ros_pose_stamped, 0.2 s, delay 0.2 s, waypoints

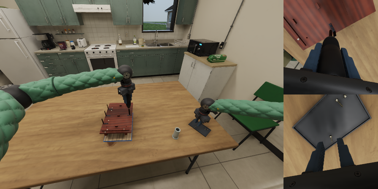R 576 -548 815, 0 0 -100, -100 -3 0, 26. L 694 -8 1036, 0 0 -100, 64 -77 0, 36. Base. Camera 149 -19 1485, 79 -13 -60, -16 -99 0
right_pose: {position: {x: 0.5755, y: -0.5480, z: 0.8153}, orientation: {x: -0.718, y: 0.696, z: 0.002, w: 0.000}}
right_gripper: {position: 0.0261}
left_pose: {position: {x: 0.6943, y: -0.0082, z: 1.0356}, orientation: {x: -0.940, y: -0.342, z: 0.000, w: 0.002}}
left_gripper: {position: 0.0360}
base: {forward: 0.0000, left: 0.0000, turn_left: 0.000}

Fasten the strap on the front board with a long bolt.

right_pose: {position: {x: 0.5746, y: -0.5485, z: 0.8097}, orientation: {x: -0.724, y: 0.690, z: 0.002, w: 0.001}}
right_gripper: {position: 0.0121}
left_pose: {position: {x: 0.6984, y: -0.0095, z: 1.0361}, orientation: {x: -0.940, y: -0.342, z: 0.000, w: 0.002}}
left_gripper: {position: 0.0261}
base: {forward: 0.0000, left: -0.0004, turn_left: 0.000}
